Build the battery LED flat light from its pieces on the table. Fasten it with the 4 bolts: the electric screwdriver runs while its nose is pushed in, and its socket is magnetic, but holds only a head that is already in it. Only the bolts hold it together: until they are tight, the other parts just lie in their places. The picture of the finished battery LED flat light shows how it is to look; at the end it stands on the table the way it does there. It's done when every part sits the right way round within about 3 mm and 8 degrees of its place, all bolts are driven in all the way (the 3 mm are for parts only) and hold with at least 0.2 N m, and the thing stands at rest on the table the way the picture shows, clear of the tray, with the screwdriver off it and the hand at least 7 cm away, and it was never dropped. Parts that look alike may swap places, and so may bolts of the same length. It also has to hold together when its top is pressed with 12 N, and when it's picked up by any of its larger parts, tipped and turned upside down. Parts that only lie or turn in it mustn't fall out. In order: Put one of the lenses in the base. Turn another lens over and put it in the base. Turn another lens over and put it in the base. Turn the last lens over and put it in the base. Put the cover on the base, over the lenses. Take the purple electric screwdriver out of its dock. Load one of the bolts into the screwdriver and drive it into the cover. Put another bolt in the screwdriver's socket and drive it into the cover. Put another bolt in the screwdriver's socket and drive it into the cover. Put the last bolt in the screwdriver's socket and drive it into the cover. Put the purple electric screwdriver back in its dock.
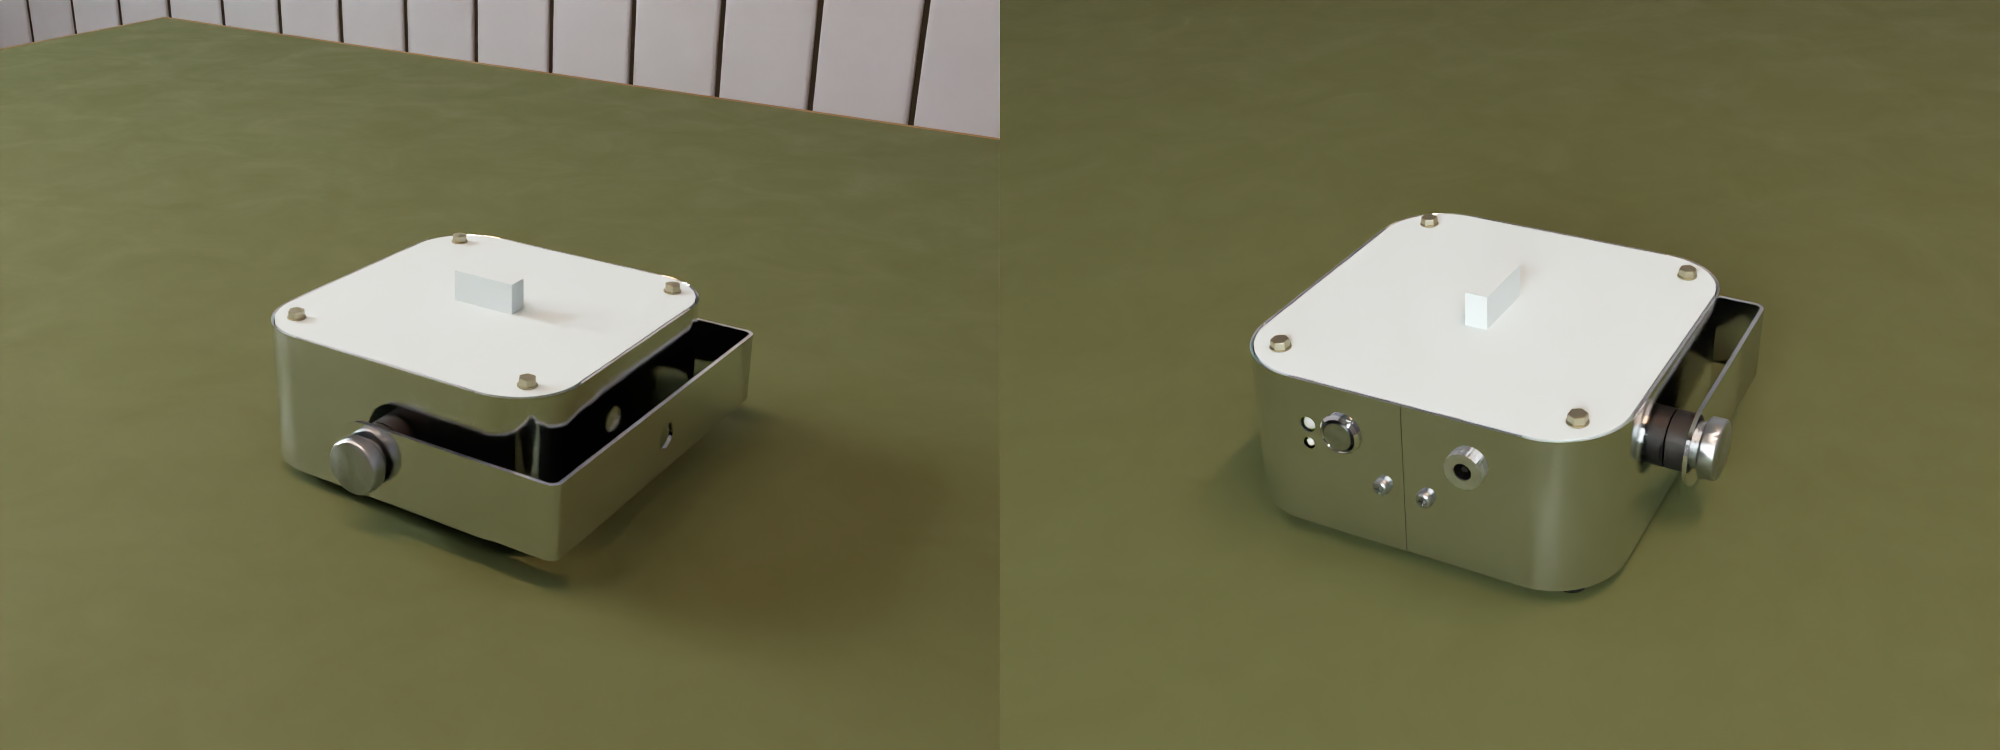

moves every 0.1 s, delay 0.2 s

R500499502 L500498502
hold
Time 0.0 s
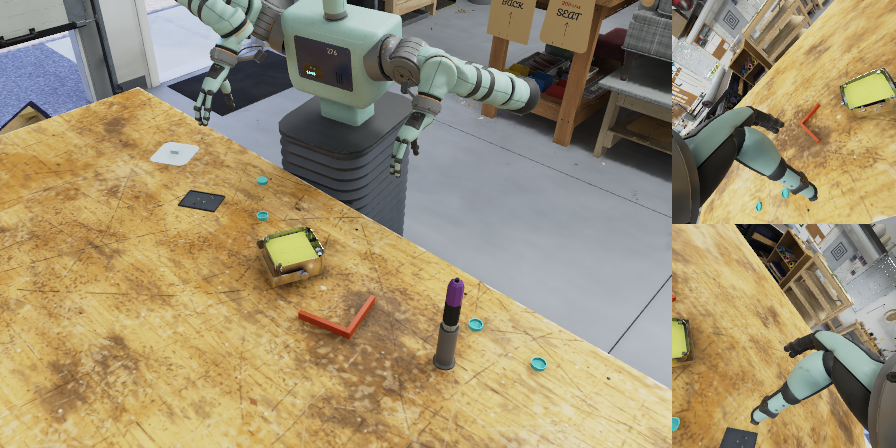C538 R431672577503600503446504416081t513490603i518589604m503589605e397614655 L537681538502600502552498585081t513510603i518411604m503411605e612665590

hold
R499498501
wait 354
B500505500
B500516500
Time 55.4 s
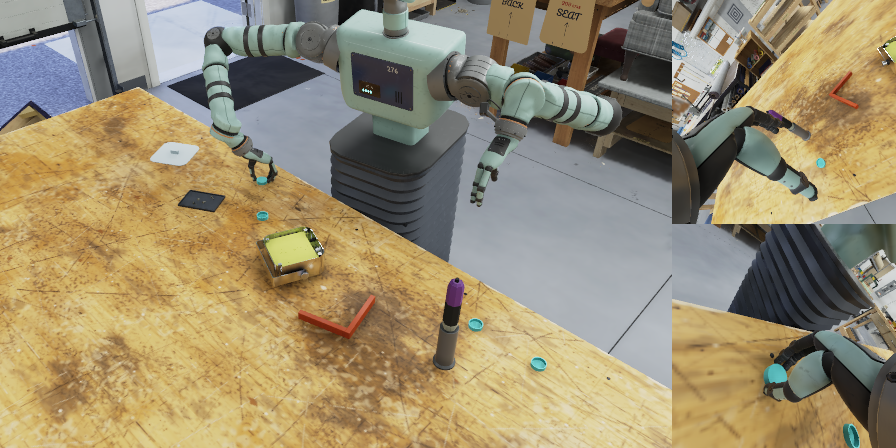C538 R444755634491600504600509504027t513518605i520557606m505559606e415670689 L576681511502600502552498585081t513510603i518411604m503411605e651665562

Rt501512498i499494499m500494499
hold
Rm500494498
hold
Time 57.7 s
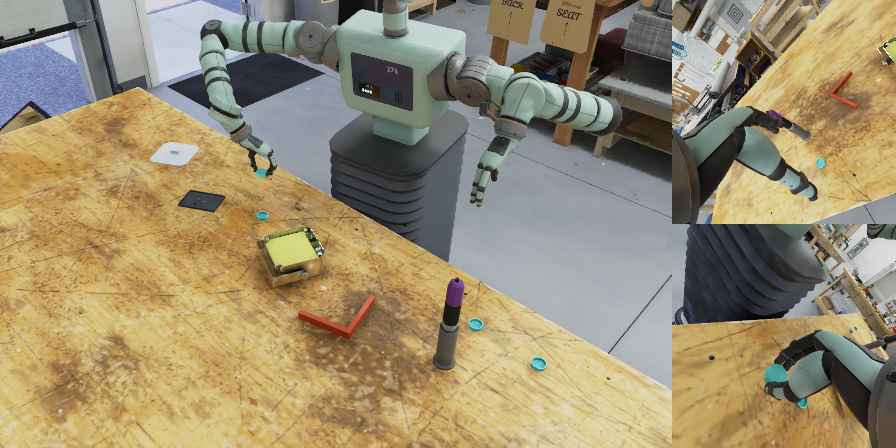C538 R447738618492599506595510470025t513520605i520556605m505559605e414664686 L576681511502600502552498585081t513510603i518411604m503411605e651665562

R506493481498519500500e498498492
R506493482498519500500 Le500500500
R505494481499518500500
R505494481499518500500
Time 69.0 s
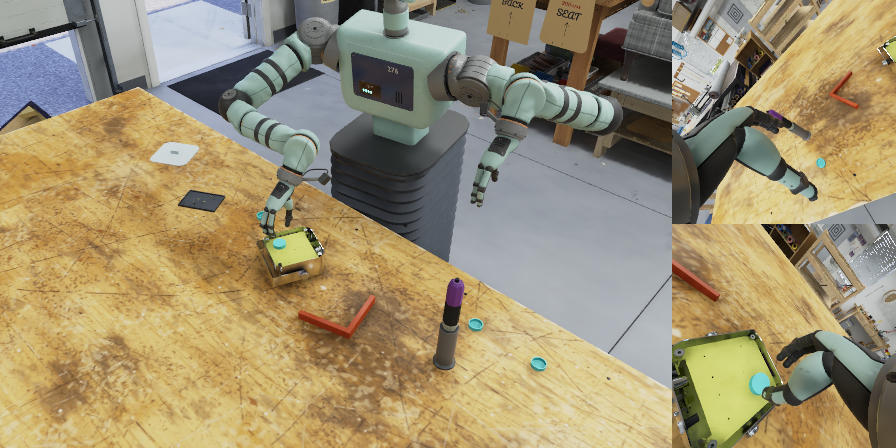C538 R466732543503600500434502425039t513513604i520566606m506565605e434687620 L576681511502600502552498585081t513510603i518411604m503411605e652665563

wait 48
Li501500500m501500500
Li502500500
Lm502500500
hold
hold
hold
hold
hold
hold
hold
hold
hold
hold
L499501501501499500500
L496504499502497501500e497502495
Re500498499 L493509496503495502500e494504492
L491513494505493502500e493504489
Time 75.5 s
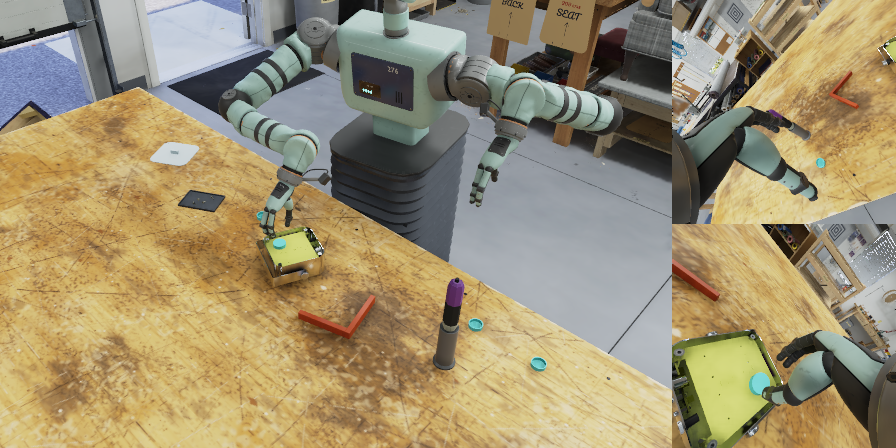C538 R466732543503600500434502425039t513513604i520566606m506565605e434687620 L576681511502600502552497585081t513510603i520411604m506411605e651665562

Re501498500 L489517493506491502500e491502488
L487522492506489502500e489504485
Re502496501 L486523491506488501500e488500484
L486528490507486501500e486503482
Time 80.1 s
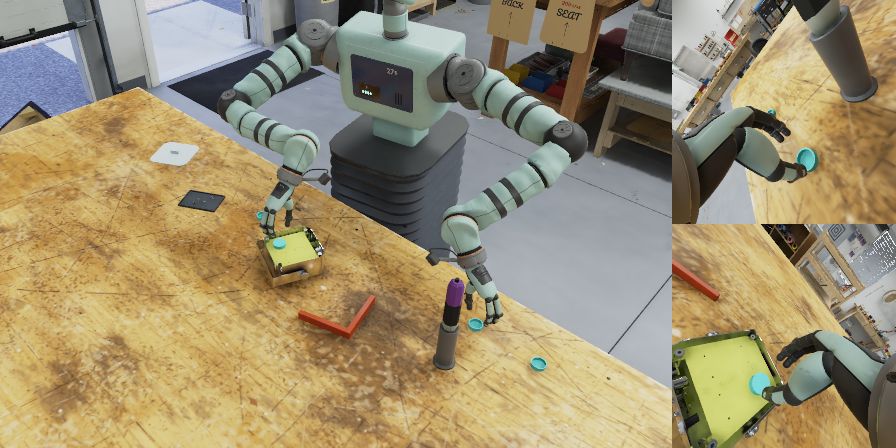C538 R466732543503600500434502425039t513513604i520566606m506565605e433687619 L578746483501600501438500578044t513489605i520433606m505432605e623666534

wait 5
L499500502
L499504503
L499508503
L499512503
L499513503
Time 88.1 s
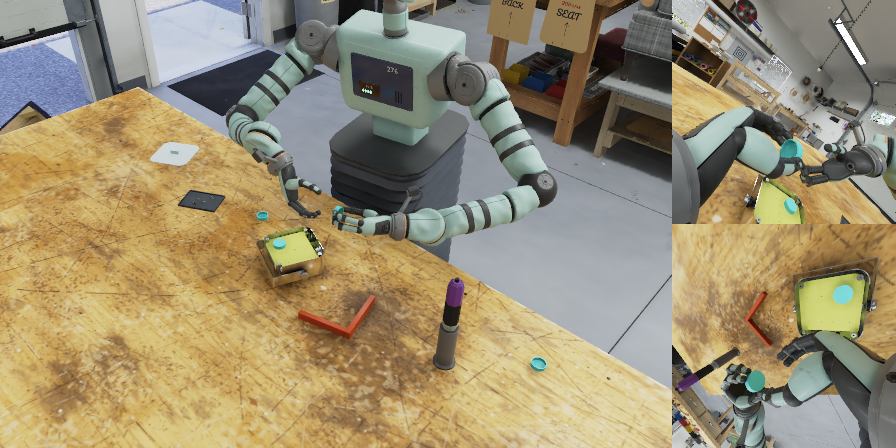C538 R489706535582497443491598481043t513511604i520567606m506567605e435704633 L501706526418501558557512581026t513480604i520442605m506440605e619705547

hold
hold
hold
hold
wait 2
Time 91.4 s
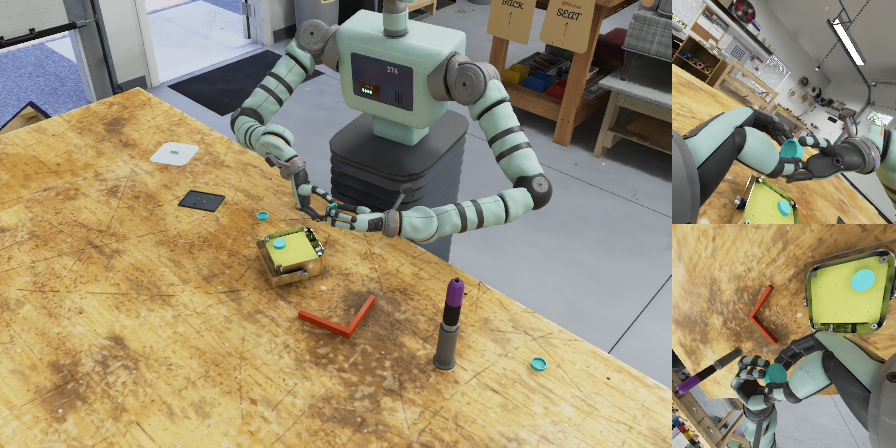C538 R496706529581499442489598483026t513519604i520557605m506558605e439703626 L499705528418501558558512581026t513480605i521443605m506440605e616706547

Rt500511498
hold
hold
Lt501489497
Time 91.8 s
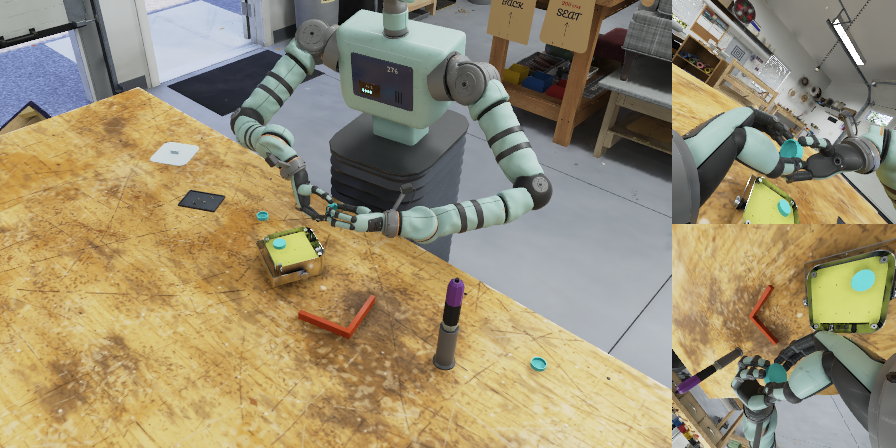C538 R496706529581499442489598483026t513519604i520557606m505558605e439703626 L499705527419501558558512581026t513480605i521443605m506440605e616706547

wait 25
Rm500495499
hold
hold
hold
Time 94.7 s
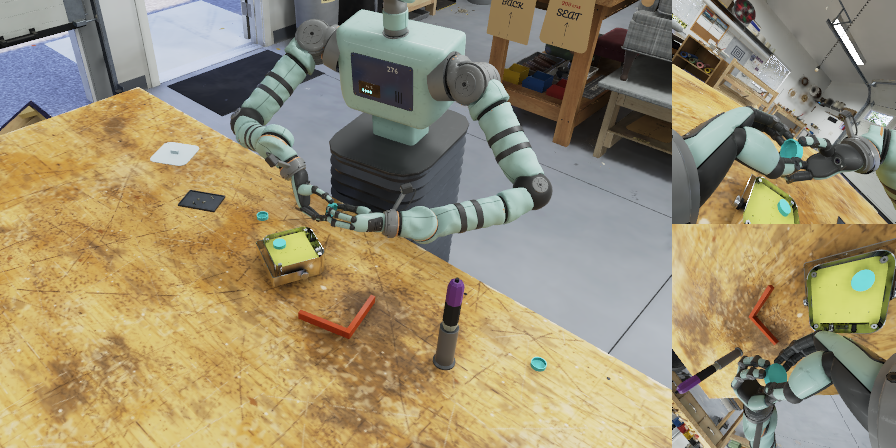C538 R496706529581499442489598483026t513519604i520557606m505558605e439703626 L499705528418501558558512581026t513480604i521442605m506440605e616706547

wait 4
Rt500511498
Lt501493499i499503500m500504499
Lt500499500i500501500m500501500
Lt500501500i500499500m500499500
Lt500501500i500498500m500498500
Lt500502500i500497500m500498500
Lt500502500i500497500m500497500
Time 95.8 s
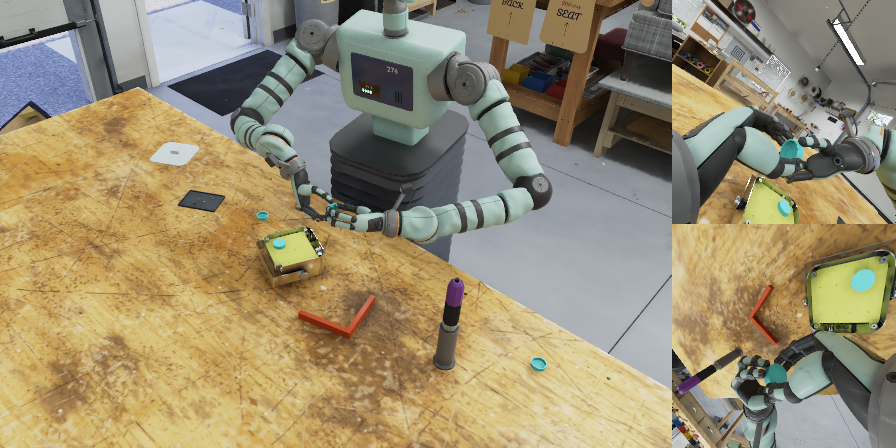C538 R496706529581499442489598483026t512519604i520557606m505558606e439703626 L499705527418501558558512581028t513481605i521442605m506440605e616706547

Lt500508500i500493500m500493500
Lt500506500m500495500
Li500495500
hold
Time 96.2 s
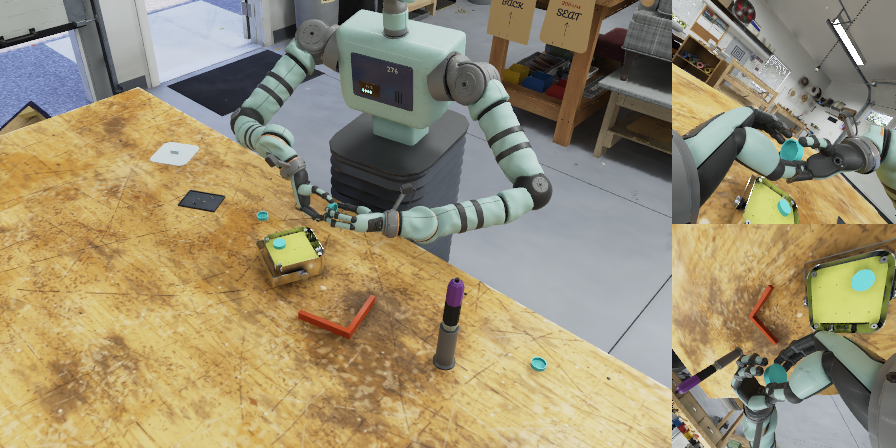C538 R496706529581499442489598483026t512519604i520556606m505558606e439703626 L499705527418501558558512581038t513486605i521436605m506434605e616706547

hold
Li499499500
Rm500494498 L501499501
L503499499
Rt501511498 L506499497
L510499495
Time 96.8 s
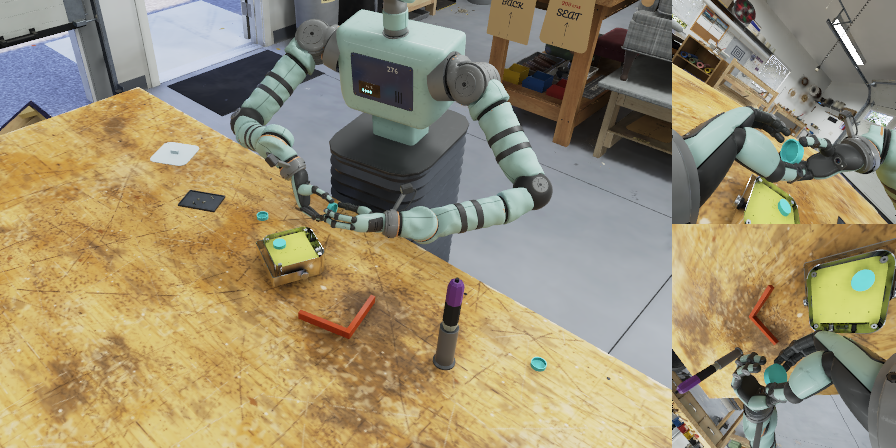C538 R496706529581499442489598483026t512519604i520556606m505558606e439703626 L499705527418501558558512581043t513489605i520432605m506433605e616706547

R500499502499499501500 L513499494
R499499502499498502500 L514499493
R497500502498497503500t502512497 L513499493
R495502501496494505500 L509498496
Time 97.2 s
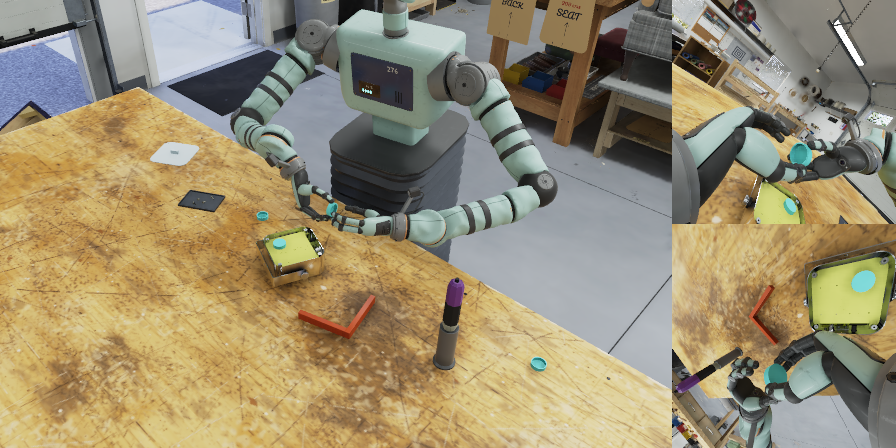C538 R496706529582499443489598482026t512519605i520556606m505558605e439703626 L504706524418501558558512581044t513489605i520432605m506433605e619704547

R493503500494491507500 L506498498
R491503500493489509500t501511498 L507500497499499499500
R491504500492488511500 L513503493497496496500
R492504500492487511500 L523505488496494493500
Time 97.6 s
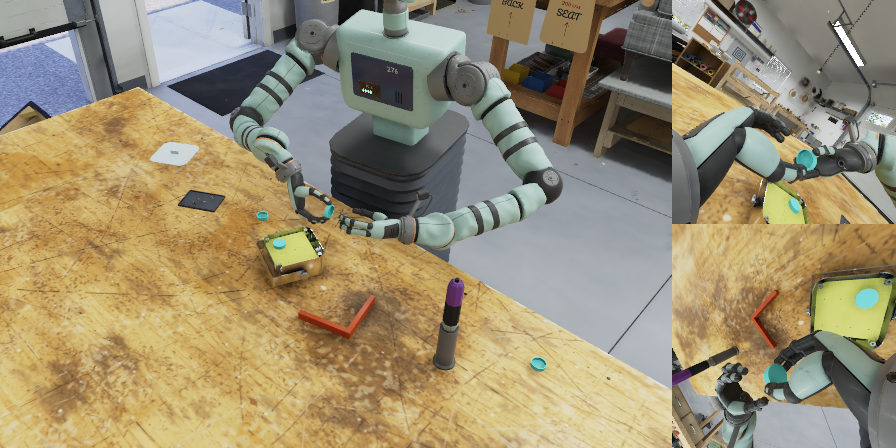C538 R494708529587503452482595474026t513519604i520556606m505558605e439702626 L507706522418501558557512581044t513489605i520432605m506433605e622703548

R493503500492488511500 L533507483495492490500
R493503501492488511500e503499496 L540509478494489488500
R494502501492487511500 L543509475493487485500
R494502500493488510500 L542508476493486483500
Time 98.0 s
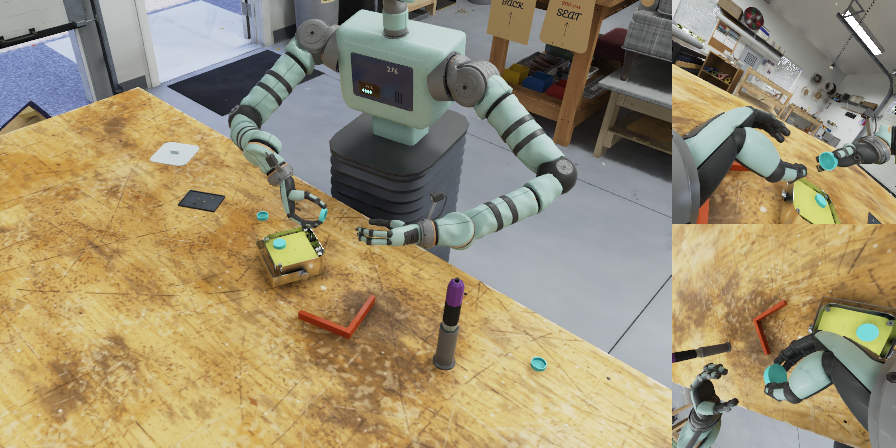C538 R491711530594514468473587459026t512519605i520556606m505558605e438701625 L519710514414515548550511586044t513489605i520432605m506433605e629697549

R494502500492488510500 L541509477494485481500
R494501500492488511500 L540511478495484480500
R494501500492488511500 L540511478495483479500
R495502501492488511500 L541510476496483478500
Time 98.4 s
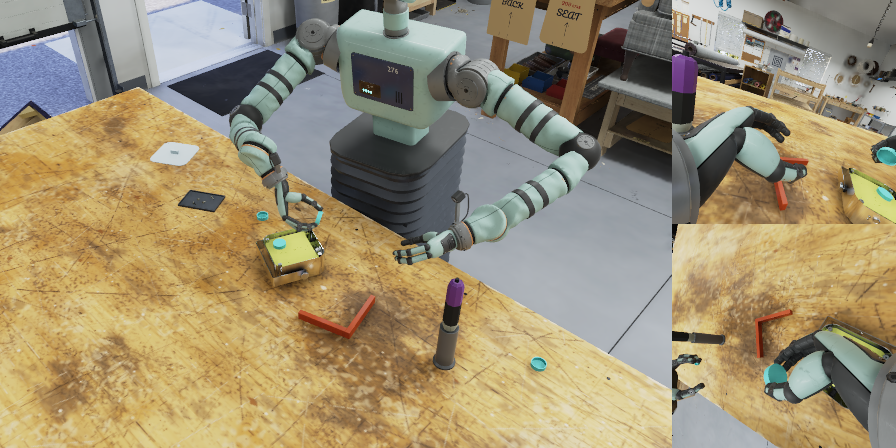C538 R489713530595526484469577444026t512519605i520556606m505558605e439700623 L537715502413542526533509594044t513489605i520432605m506433605e641683553

R495502501492487511500 L540509475498483478500
R494501501492487511500 L539509475500483477500
R495501501492488510500 L539509475501483477500
R495501501493488510500 L539509475502482477500
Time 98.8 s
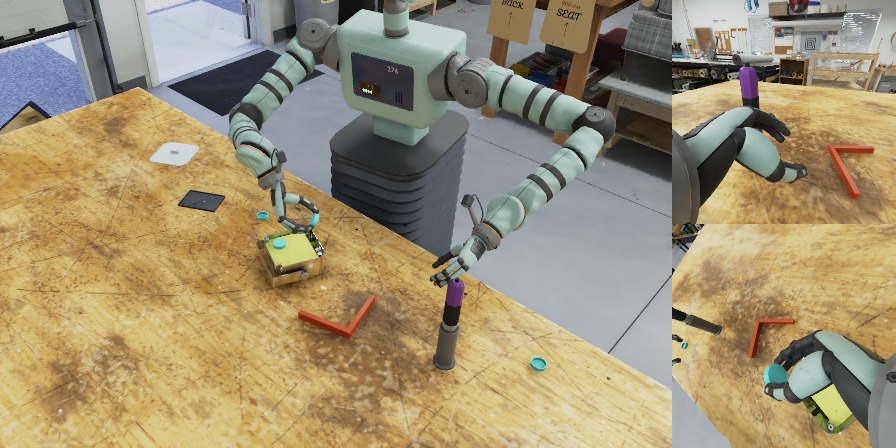C538 R487715531591541498470564430026t512519605i520556606m505558605e439698621 L555722490428569504511507599044t513489605i520432605m506433605e644667553

R496501501493488511500 L540510475503482477500
R496501500492488511500 L540510475505482478500
R496502500492487511500 L540509475506483479500
R495502501492487511500 L540510476507485480500
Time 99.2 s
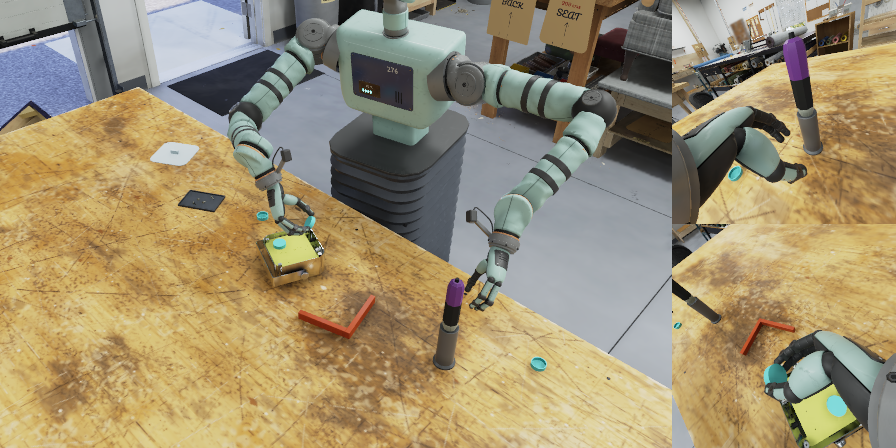C538 R484717531582556509474551418026t512519605i520556606m505558605e439696619 L573728477455589491487504599044t513489605i520432605m506433605e640655549

R496502501492488510500 L540511476507486481500
R496501501492488510500 L540512473507486483500
R496501501492488511500 L538513472507487485500
R495501501492487511500 L533516475507490488500
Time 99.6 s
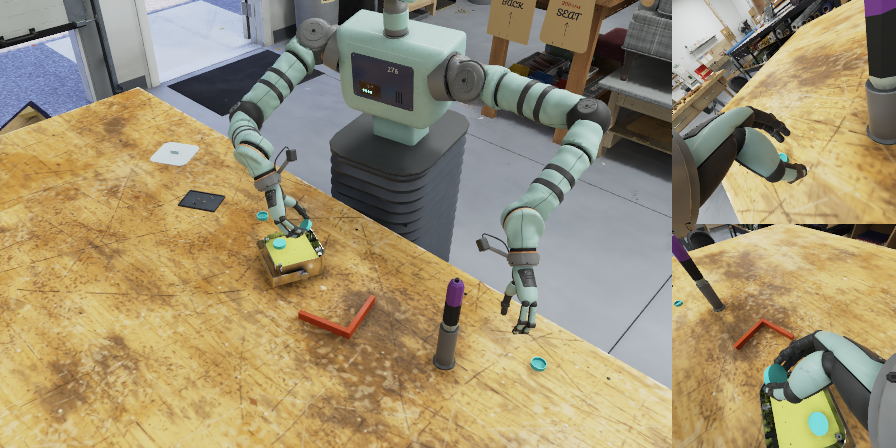C538 R482719531569570516484537409026t512519605i520556606m505558605e440695618 L592734465484598493465501594044t513489605i520432605m506433605e637658545

R496501502492487510500 L525518482505492491500
R496502502492488510500 L511518492502496495500
R496502502492488511500 L501514499
R496501502492487511500 L499507501499500499500
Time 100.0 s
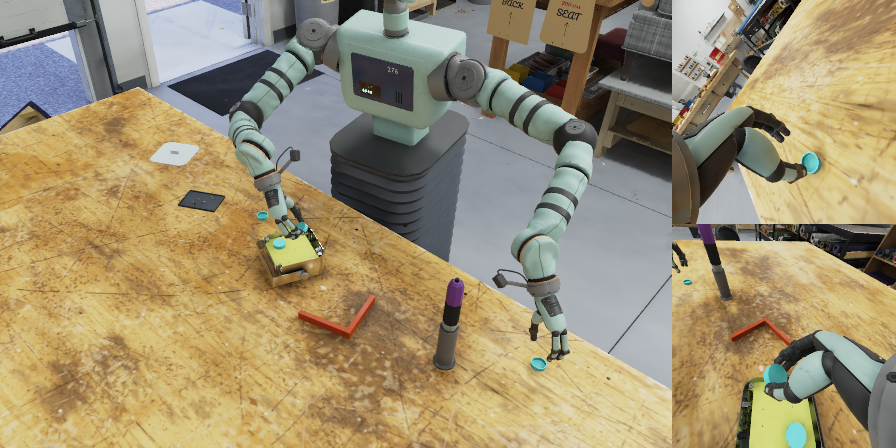C538 R479721532553583519497524403026t512519605i520556606m505558605e440695618 L605742455499600501453498588044t513489605i520432605m506433605e630667539

R496501502493487511500
R496503502493488511500
R496503502492488510500
R496503502492488510500
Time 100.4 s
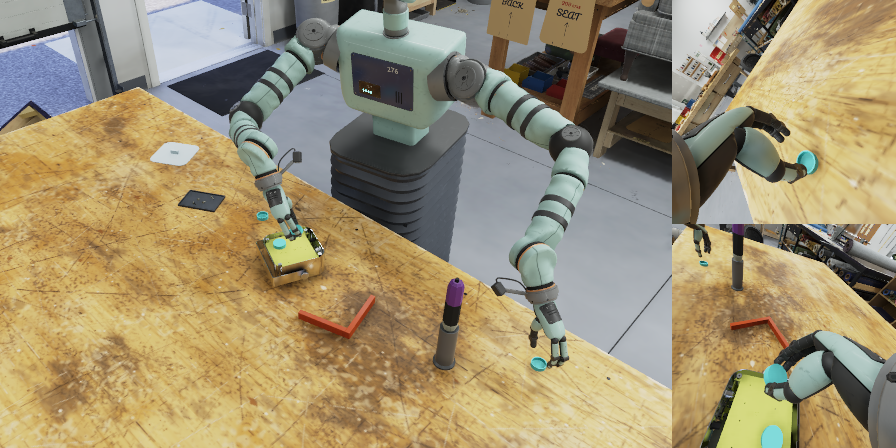C538 R476723532534592518513514402026t512519605i520556606m505558605e440695618 L605745454500600501453499588044t513489605i520432605m506433605e628670539

R495504502492487511500
R494505502492487511500
R494506503493488510500
R495508503494490508500
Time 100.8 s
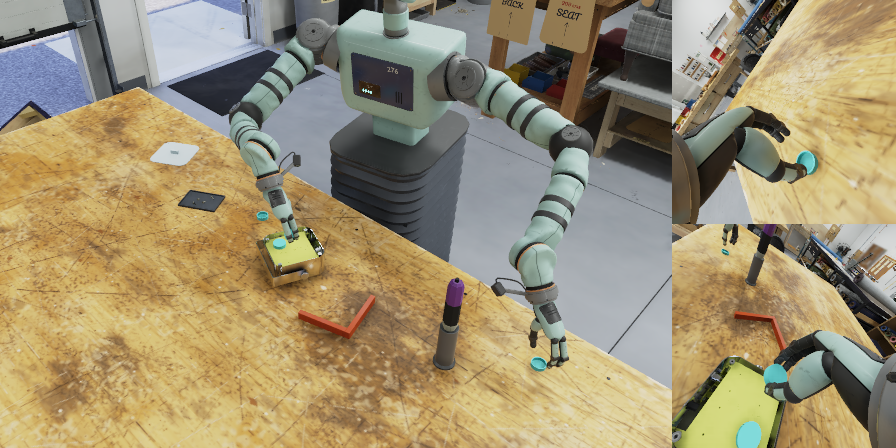C538 R473726532516598511530506405026t512519605i520556606m505558605e440696619 L605745454500600501453499588044t513489605i520432605m506433605e628670538

R496511502495492506500
R497516503496495504500
R497518503498498503500
R499517502
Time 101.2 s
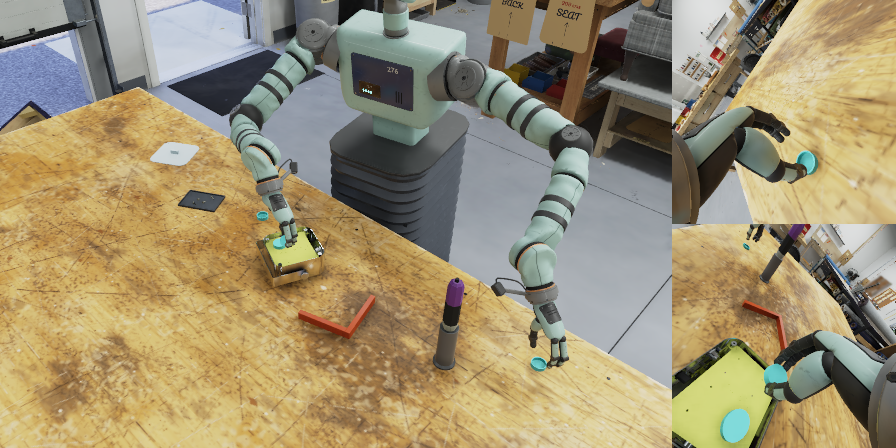C538 R471731532503600504542503410026t512519605i520556606m505558605e439698621 L605745454500600501453500588044t513489605i520432605m506433605e628670538

R500514502
R500509502
R500505502
hold
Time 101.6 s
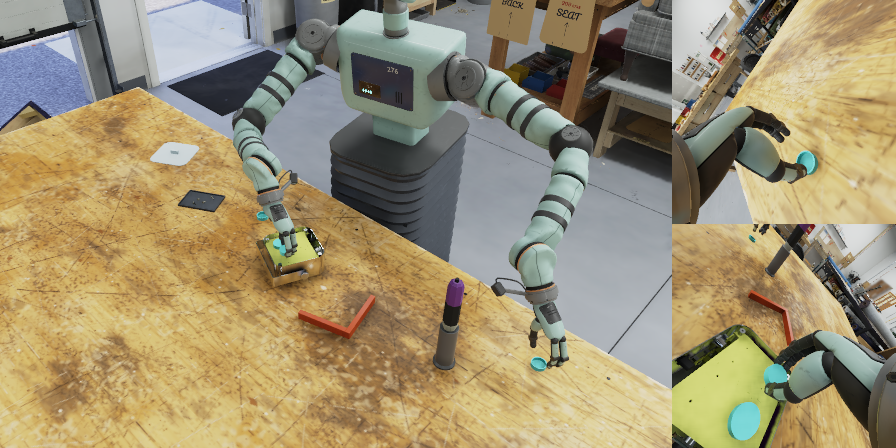C538 R470739533501600504543503410026t512519605i520556606m505558605e441702623 L605745454500600501453499588044t513489605i520432605m506433605e628670538

R500499501
hold
hold
hold
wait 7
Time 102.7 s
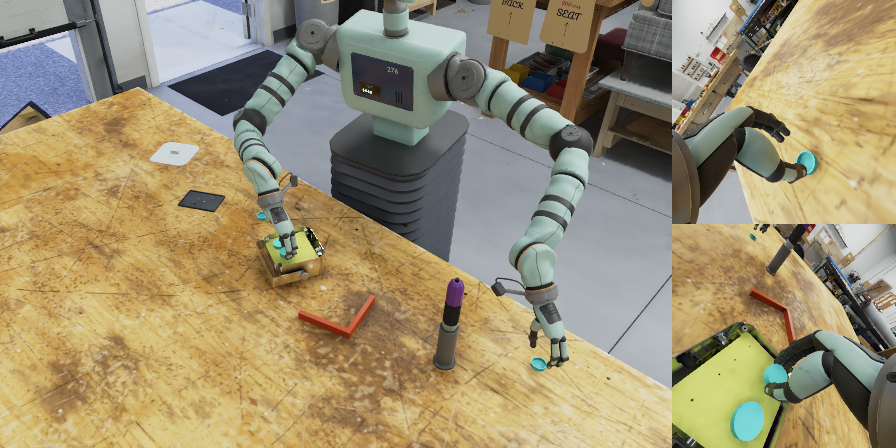C538 R470740533501600504543503410026t512519605i520556606m505558605e441703623 L605745454500600501453499588044t513489605i520432605m506433605e628670538

hold
hold
Rm501495498
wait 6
R500500501499499500500
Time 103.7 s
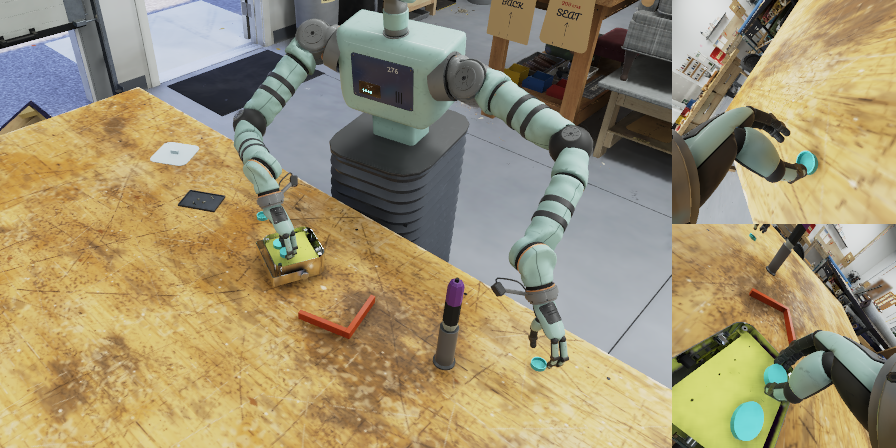C538 R470740533501600504543503410026t512519605i520556606m506558605e441703623 L605745454500600501453499588044t513489605i520432605m506433605e628670538

R500503500
R499504500499500500500
R499504501499500501500
R499503501
R500502502499500500500
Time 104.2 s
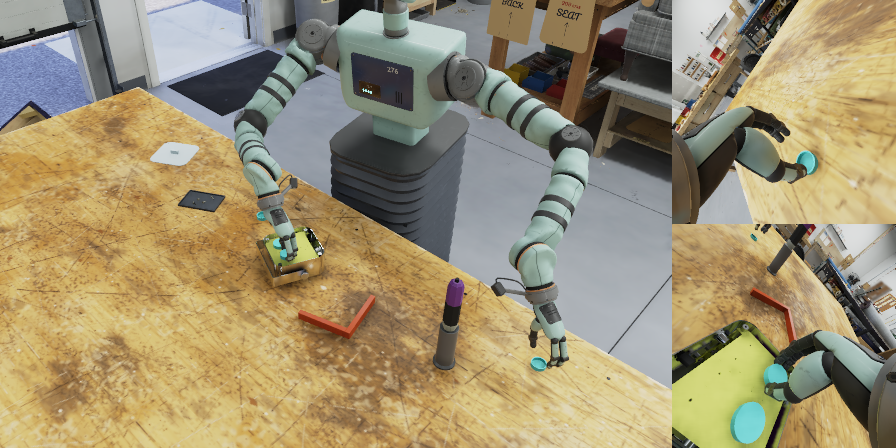C538 R470742532501600503544502410026t512519605i520556606m506558605e442703623 L605745454500600501453499588044t513489605i520432605m506433605e628670538

R500501501
hold
R500499501500497500500m499495499
R500499501500493500500
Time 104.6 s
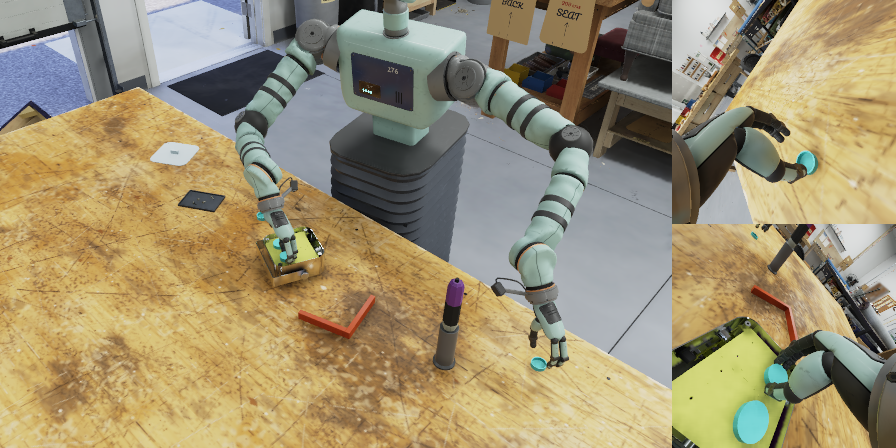C538 R470743532500600502544501410026t512519605i520556606m506558605e442704624 L605745454500600501453500588044t513489605i520432605m506433605e628670538

R500498501500491500500
R500498501500491500500
R500498501500491500500
R500499501500491500500
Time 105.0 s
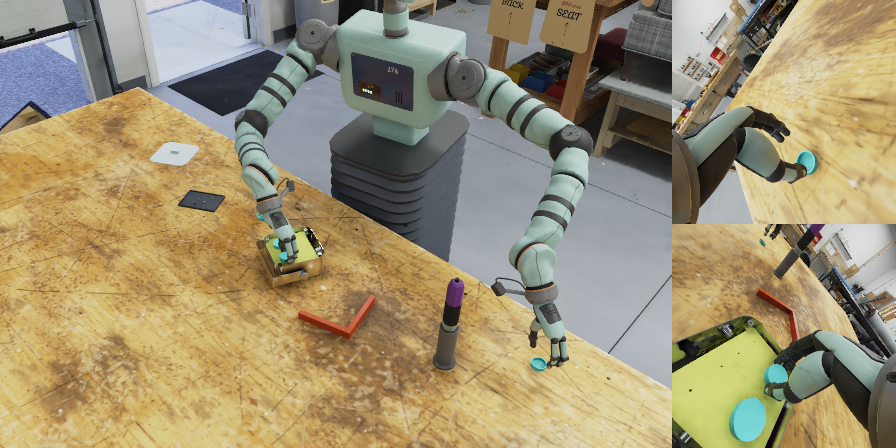C538 R470743532500600502552501414026t513519605i520556606m505558605e442703623 L605745454500600501453500588044t513489605i520432605m506433605e628671538

R500498502499497500500
R500498502499505500500
R500499502500508500500
R499498501500508500500
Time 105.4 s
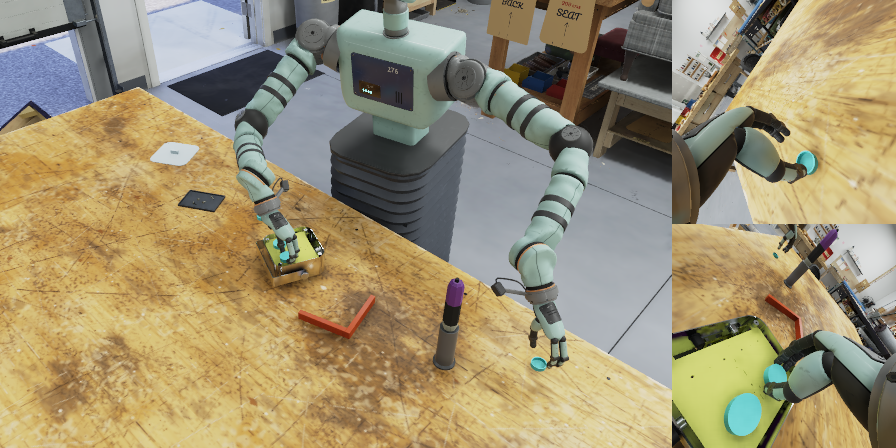C538 R470743532500600501560501420026t514519605i520556606m505558605e442702622 L605745454500600501453499588044t513489605i520432605m506433605e628671538

R499498501500508500500
R500498501500508500500
R500498501500503500500
R500498500500496500500m500495498
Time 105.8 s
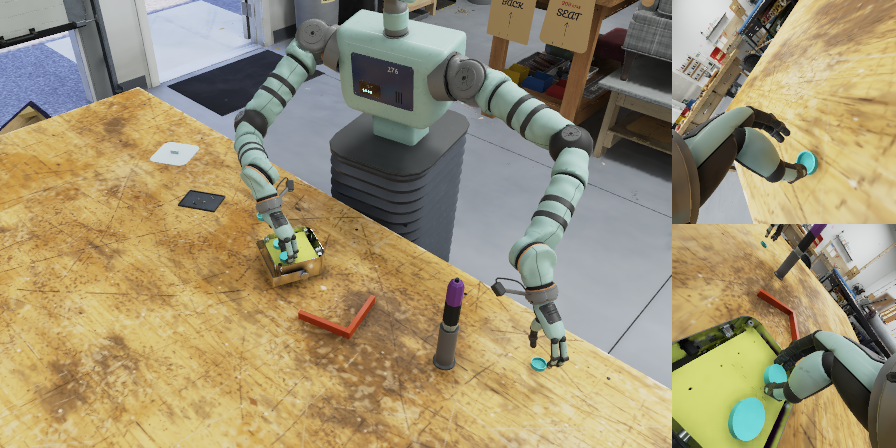C538 R470743532500600502550501413026t513519605i520556606m505558606e442703623 L605745454500600501453499588044t513489605i520432605m506433605e628670538

R500498500500493500500
R499499501500492500500
R500499501500492500500
R501498502500493500500
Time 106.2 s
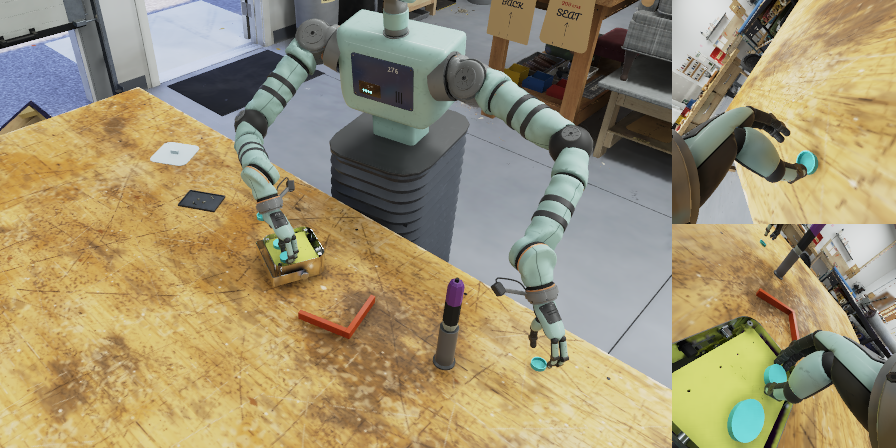C538 R470743532500600502552502414026t513519605i520556606m506558605e442703622 L605745454500600501453500588044t513489605i520432605m506433605e628671538

R500498502499497500500
R499499502499503500500
R500499502500506500500
R500499502500505500500
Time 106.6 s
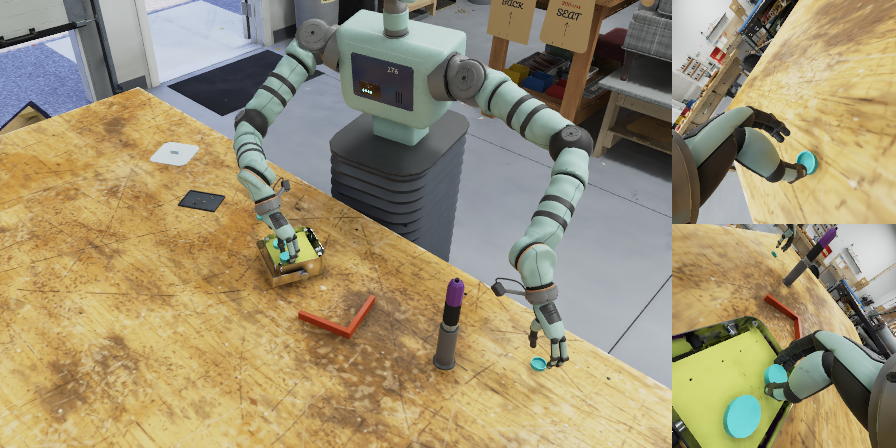C538 R470743532500600502559501419026t513519605i520556606m506558605e442702622 L605745454500600501453499588044t513489605i520432605m506433605e628670538

R500499501500503500500
hold
hold
hold
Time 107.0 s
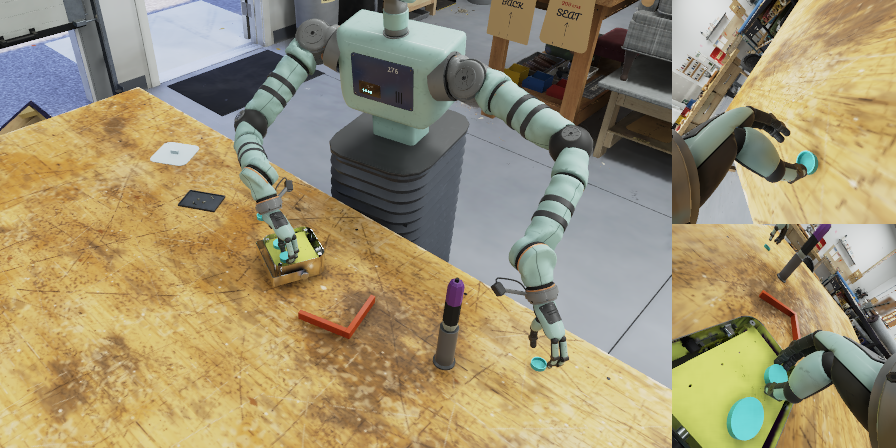C538 R470743532500600502554501416026t513519605i520556606m506558605e442703622 L605745454500600501453500588044t513489605i520432605m506433605e628670538

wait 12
R500497502
R500494502
R499493502
R499494502
